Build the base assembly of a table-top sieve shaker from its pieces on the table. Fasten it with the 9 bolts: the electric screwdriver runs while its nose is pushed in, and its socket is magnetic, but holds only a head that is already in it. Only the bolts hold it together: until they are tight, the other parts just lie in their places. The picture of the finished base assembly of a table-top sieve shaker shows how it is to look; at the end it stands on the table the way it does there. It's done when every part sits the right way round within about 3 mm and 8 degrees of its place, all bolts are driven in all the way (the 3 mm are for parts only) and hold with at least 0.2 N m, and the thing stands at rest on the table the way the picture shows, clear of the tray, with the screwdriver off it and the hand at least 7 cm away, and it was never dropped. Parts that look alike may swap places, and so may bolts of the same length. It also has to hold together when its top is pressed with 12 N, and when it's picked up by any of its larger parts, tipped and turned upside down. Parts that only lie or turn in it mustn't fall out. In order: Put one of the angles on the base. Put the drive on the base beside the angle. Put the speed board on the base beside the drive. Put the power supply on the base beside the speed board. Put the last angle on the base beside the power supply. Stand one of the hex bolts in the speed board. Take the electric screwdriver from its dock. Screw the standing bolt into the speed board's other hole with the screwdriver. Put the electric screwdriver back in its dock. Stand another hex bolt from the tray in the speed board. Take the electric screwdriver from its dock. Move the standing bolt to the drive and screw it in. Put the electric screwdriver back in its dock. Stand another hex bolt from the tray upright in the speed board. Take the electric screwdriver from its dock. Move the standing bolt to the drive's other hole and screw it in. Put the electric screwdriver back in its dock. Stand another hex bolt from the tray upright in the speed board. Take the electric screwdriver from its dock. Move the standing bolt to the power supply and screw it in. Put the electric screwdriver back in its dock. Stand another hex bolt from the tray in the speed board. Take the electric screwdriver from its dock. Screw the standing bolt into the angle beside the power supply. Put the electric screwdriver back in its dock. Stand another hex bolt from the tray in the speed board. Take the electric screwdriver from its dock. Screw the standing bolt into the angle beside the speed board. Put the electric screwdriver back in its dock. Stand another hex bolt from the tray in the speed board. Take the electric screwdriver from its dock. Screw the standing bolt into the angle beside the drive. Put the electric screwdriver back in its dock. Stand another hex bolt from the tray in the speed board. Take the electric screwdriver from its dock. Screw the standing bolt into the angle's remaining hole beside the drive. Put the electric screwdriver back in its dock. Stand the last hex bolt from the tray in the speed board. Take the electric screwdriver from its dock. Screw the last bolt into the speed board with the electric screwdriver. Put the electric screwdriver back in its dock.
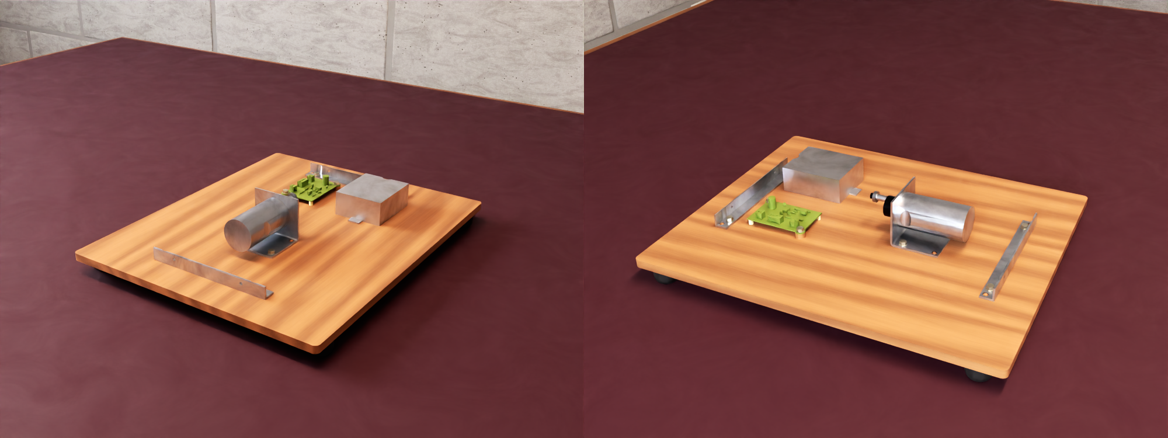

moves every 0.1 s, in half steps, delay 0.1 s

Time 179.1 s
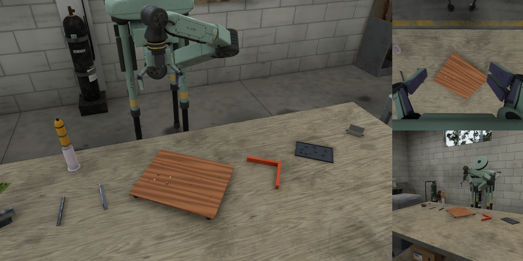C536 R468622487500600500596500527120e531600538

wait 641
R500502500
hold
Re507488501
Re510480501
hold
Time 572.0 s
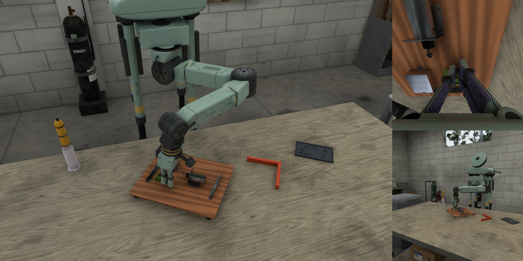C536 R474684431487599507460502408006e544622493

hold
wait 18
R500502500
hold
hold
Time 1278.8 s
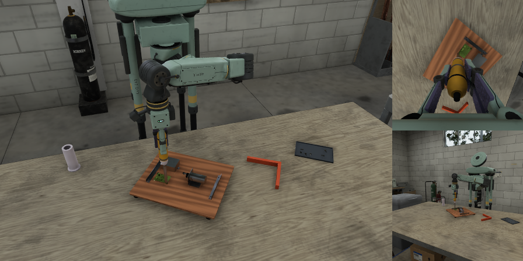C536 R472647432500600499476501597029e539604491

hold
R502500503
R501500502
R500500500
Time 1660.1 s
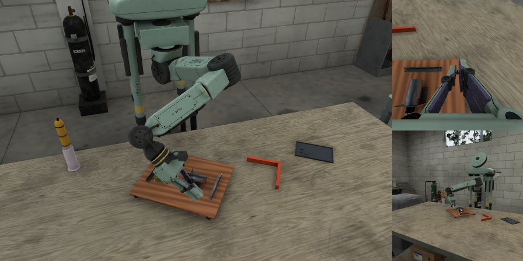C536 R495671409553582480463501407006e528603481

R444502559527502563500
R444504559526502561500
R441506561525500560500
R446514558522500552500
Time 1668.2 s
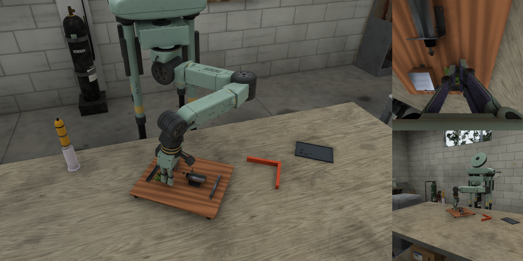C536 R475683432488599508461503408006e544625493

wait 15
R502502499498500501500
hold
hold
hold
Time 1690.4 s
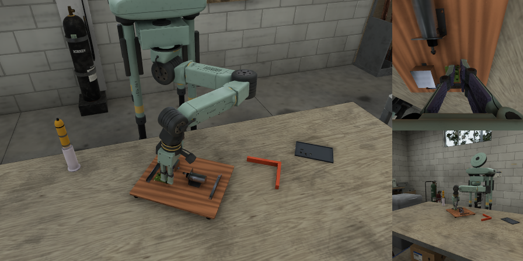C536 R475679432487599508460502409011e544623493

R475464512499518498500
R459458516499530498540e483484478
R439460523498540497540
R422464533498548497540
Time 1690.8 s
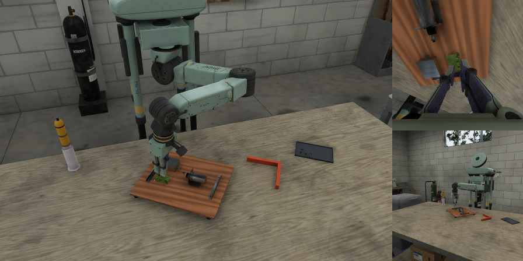C536 R464670436491599509438502422024e540619489

R411470541496554498536
R406476542496556498500
R406478542497554499500
R408476541497554499500
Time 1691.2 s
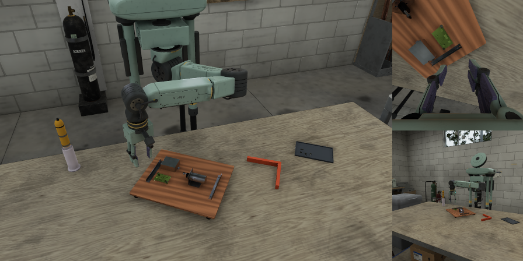C536 R444665446497600508411501454056e530614478

R411476541497554499500e436492449
R409476542497554499500
R407476539496554500500
R407474534496554500500
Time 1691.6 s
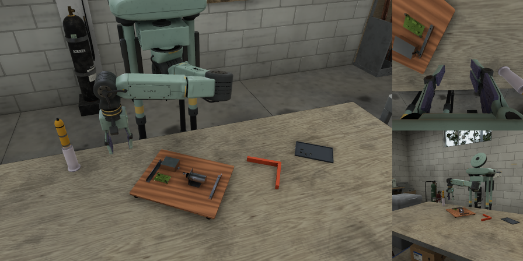C536 R427660454501600506401501488056e514611468

R403476536497554502500
R399478541497554502500
R405480543497554502500
R408480545498554504500e409496473
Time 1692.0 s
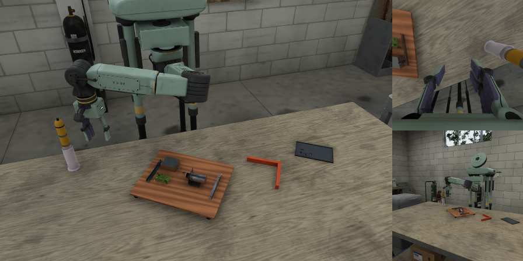C536 R406655463502600503404501529056e493608460

R414482542498548504500
R421486535498542504500
R443488525498532504500
R465490515498520504500
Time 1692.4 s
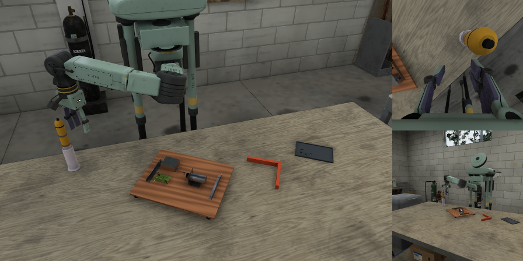C536 R389651471501600501418500558056e476607457

R483494507498510501500
R493498504500504500500
R500500500
hold
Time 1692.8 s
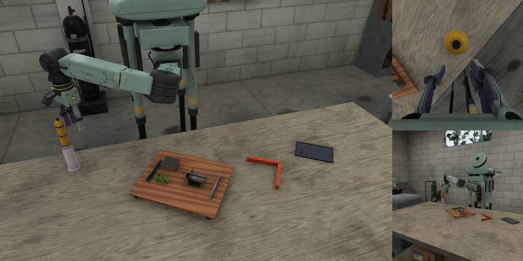C536 R387651472501600500421500562056e474606457

hold
hold
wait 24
R498500497
R493502492
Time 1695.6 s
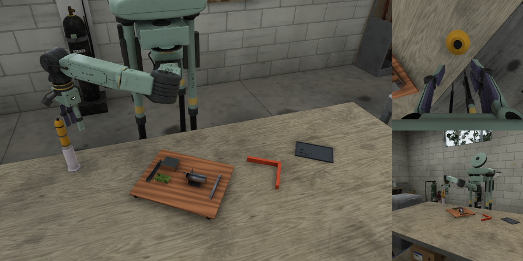C536 R387651472500600500421500562056e474606457

R486506483
R481510474
R475510468
R474508466
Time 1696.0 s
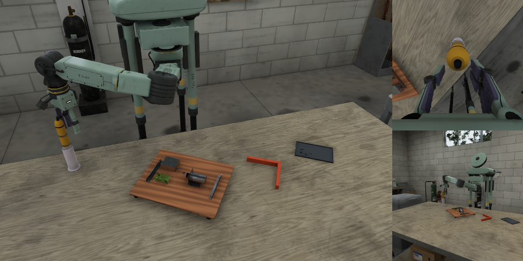C536 R383652467500600500421500562056e471607456

R476506470
R482504476
R488502484
R492500491
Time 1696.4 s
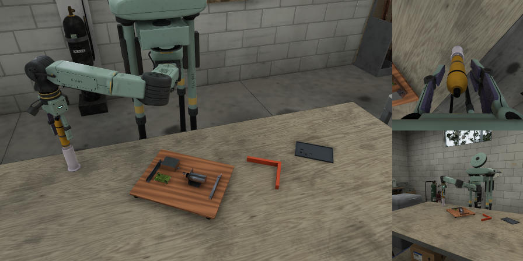C536 R379653461501600500421500562056e467608456

hold
hold
R500500500500500500460
R500500500500500500460
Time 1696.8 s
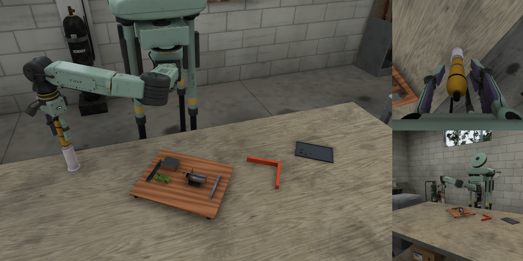C536 R378653461500600500421500562049e467608456

R500500500500500500460
R500500500500500500460
R500500500500500500465
hold
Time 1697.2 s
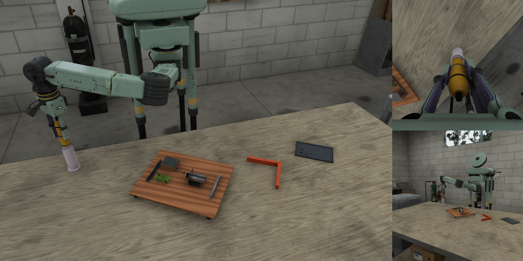C536 R378653461500600500421500562029e467608456

hold
hold
hold
hold
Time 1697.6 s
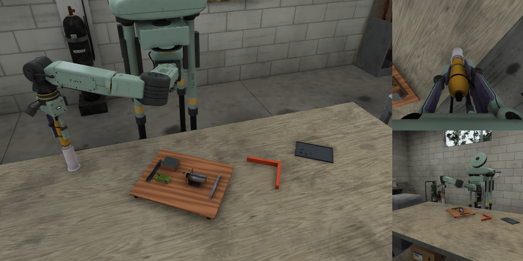C536 R378653461501600500421500562029e467608456

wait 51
R500494500
R500484500
R500466500e498492504
R502448499
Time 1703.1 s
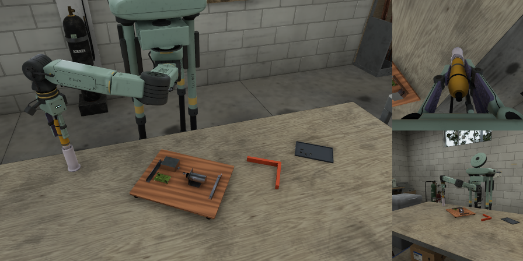C536 R378650461500600500421500562029e466607457

R500434500
R499426503
R499424503
R503426501
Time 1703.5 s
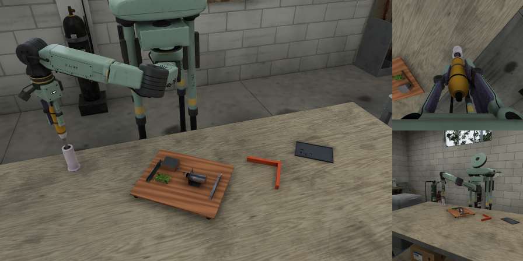C536 R378635461500600500421500562029e465599459

R518438495
R537452488
R560470484500498500500
R581488481e572508498
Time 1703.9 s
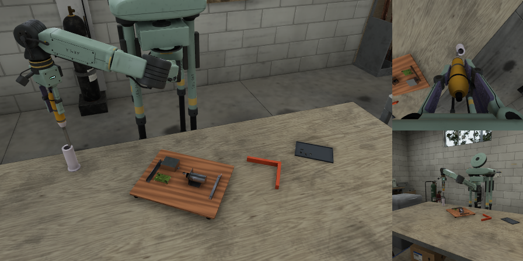C536 R386624459500600500421500561029e470595461

R592502480500498500500e590500509
R597510477e600490519
R598512474502498499500
R598510470
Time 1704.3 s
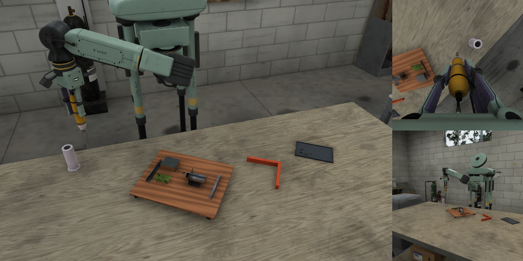C536 R407626454500600500420500560029e491595463

R600512469499498498500e589504532
R604510473499496498500e592492544
R604510476
R597510477e576514540
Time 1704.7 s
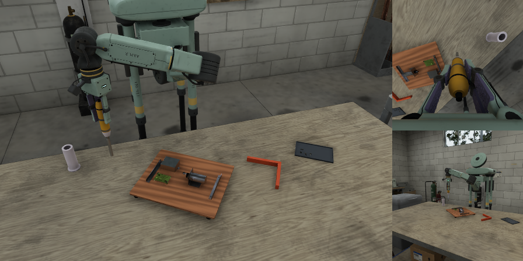C536 R431629447500600500419500559029e511597471

R600512473502498499500e574496553
R603508474
R603508474499498498500
R602512472499498498500e558502554
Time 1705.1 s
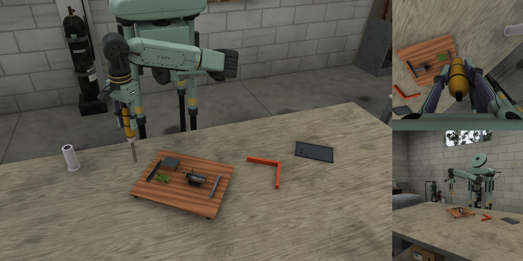C536 R451631441500600500418500558029e526599481

R596518475e551492558
R589524482500498500500
R572532485
R550538488499498498500
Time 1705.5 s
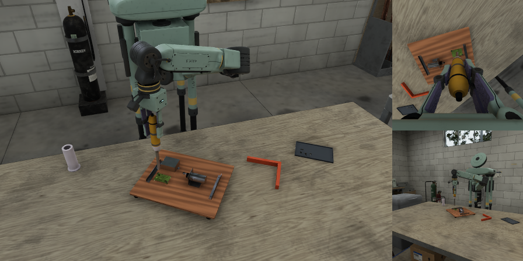C536 R470637436499600500418499557029e537601491

R530536492
R512526498e509500511
R504512500
R503502501
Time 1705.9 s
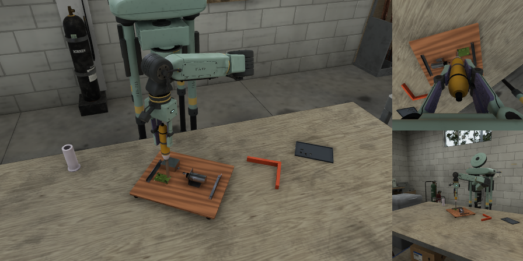C536 R474643435501600500417501556029e539603494

hold
hold
hold
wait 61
R500500500501508502500
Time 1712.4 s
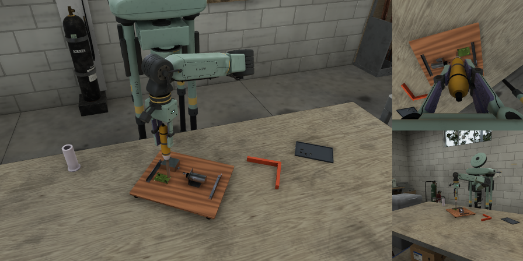C536 R474643435501600500418501557029e540603494

R502500499504516502500
R503500498503522501500
R503500498503522501500e497492502
R502500499503514501500
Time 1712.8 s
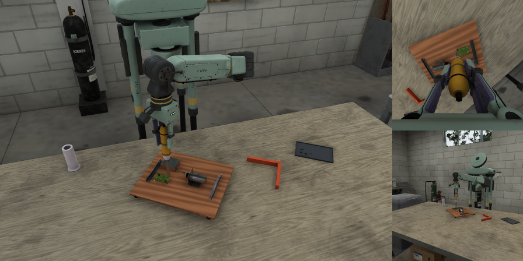C536 R475644435499600502426498568029e539603493

hold
R500498500500502500500
hold
hold
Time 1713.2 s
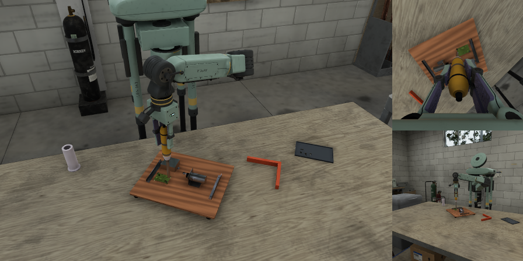C536 R475644435499600503428498569029e539603493

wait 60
R496498498
R493498492
R491500489
R491504489
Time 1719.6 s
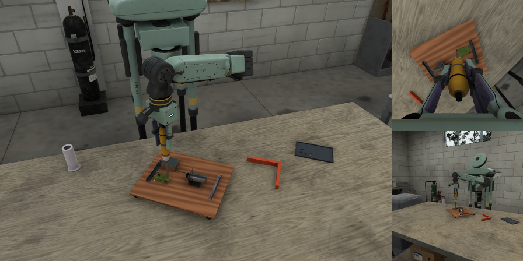C536 R474644433499600503428498569029e538603492

R492506491
R494506494
R498504497
hold
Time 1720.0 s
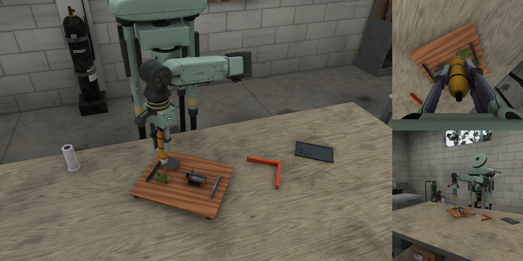C536 R472645432500600503428498569029e537603491

hold
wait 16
R500500500
R498502501
hold
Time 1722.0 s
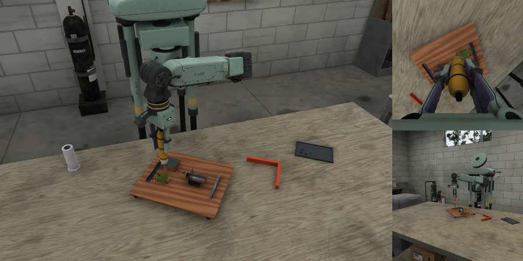C536 R472646432499600503428498569029e537604491

hold
hold
hold
hold
hold
hold
hold
hold
hold
hold
hold
hold
hold
hold
hold
R501498502
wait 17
R501500502
R501502502
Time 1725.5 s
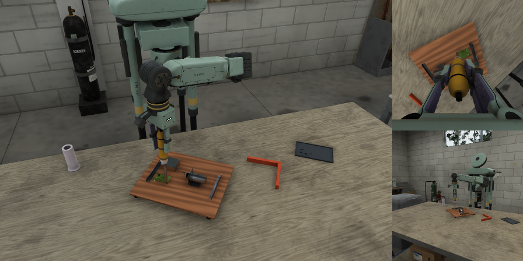C536 R472646432499600503428498569029e537604491

hold
R500502500
hold
hold
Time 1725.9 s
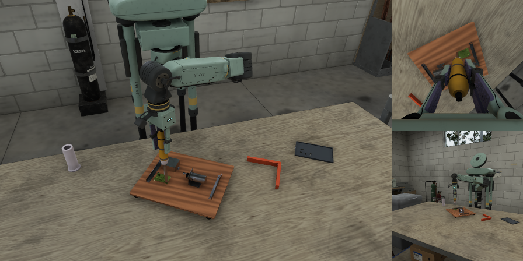C536 R473647432499600502428498569029e538604491

hold
hold
R501500502
R502500503
hold
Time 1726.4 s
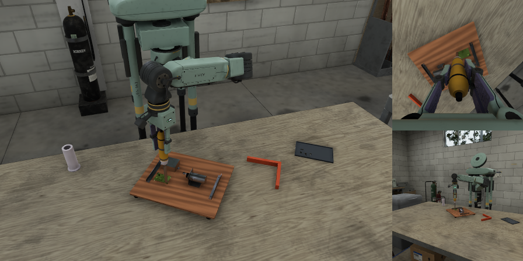C536 R473647433499600502428498569029e538604491

hold
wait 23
R500496500
R500490500
R500482500
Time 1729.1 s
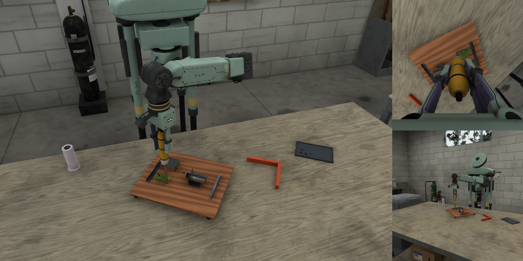C536 R473646433499600502428498569029e538604491

R500474504
R499462510
R496456521
R489456538
